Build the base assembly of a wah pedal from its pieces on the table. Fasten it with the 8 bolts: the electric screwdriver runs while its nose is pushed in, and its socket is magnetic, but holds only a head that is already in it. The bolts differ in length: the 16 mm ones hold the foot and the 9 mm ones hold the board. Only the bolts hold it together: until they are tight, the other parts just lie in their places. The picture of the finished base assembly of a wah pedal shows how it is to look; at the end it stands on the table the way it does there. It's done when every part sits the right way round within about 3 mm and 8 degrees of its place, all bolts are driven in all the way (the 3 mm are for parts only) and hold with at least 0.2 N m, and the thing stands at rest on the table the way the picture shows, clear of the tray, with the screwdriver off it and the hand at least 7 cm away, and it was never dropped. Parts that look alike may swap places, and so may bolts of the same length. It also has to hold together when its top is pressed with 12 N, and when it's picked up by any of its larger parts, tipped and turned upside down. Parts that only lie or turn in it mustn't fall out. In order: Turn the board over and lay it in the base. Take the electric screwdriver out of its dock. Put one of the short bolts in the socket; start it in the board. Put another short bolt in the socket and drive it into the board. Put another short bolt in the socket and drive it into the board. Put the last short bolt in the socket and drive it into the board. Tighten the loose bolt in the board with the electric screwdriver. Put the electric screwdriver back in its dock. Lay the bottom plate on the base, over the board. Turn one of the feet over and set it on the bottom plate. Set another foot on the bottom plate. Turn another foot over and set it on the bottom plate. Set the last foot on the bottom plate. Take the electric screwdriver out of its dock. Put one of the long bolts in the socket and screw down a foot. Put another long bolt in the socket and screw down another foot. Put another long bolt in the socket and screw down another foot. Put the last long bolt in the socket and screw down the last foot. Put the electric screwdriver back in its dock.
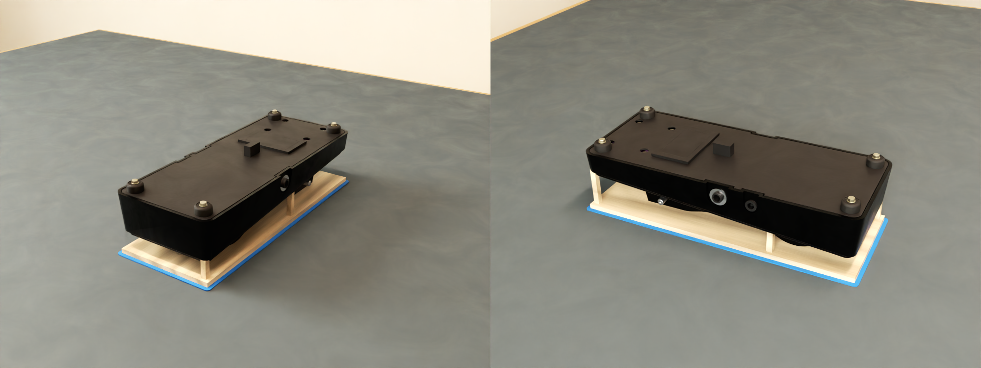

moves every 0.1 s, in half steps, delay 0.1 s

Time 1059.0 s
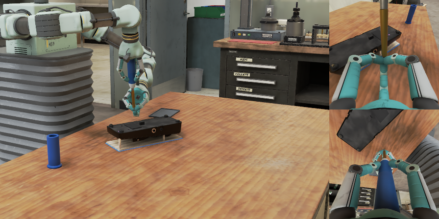C515 R470584694502597525420486559023t500483646i519509646m483510646e403531654 L470620704488537408412454493000t500506633i507495633m493495634e475584827

R490498501t501523487
R492498497t501524487
R496500496t501524486i467483475
R500500496500500502500t501524486
R504500498t501524486
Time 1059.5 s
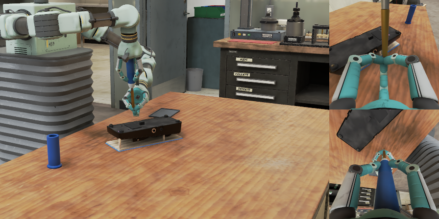C515 R469584694502597526420486559023t500483646i518509646m483510646e402531653 L470620704488537408411454493000t500506633i507495633m494495633e475584827

R504498502498496500500t501523486
R504496504499482494500t501523486
R501494508499468490500t501523487
R497496510499458488500t501523487
R495496508497454488500t501523487
